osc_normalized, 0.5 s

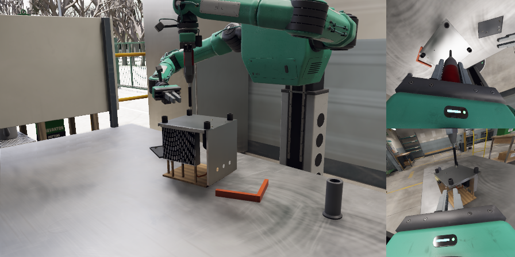R 505 -184 228, 26 95 -19, 97 -26 0, 14. L 588 -6 351, 0 0 -100, -70 -72 0, 34. Camera 1343 865 438, -64 -73 -24, -75 67 -3

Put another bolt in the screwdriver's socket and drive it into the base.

[0.000, 0.001, 0.000, 0.000, 0.000, 0.000, 0.75, 0.198, 0.377, -0.113, 0.000, 0.000, 0.000, 0.56]
